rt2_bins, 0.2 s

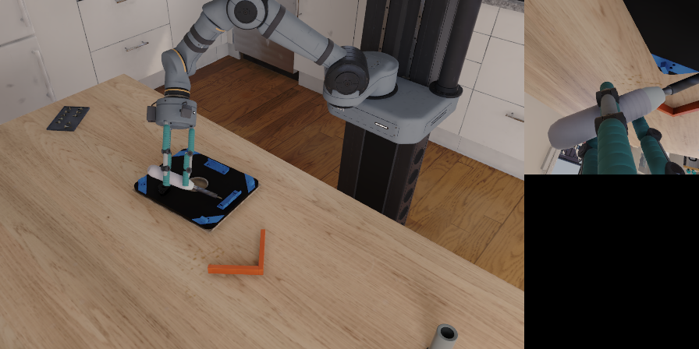R 631 -187 904, 53 44 -72, -73 -19 -65, 45. Base. Camera 1122 573 1651, -56 -52 -64, -68 73 0

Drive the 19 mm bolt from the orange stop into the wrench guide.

0 114 99 144 112 80 142 195 128 128 128
